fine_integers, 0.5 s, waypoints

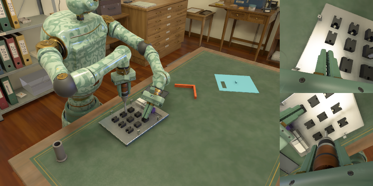R 451 -141 160, 0 0 -100, -57 -82 0, 38. L 567 -136 48, -12 -67 -73, -98 17 0, 4. Base. Camera 930 -903 775, -38 73 -57, 89 45 -1
45074,-14124,15985,29934,-9409,63,3770,56665,-13567,4753,16047,-19154,6296,390,0,0,0

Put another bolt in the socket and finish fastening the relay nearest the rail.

45032,-14128,15310,29934,-9420,97,2768,56653,-13565,4687,16054,-19165,6286,698,0,0,0
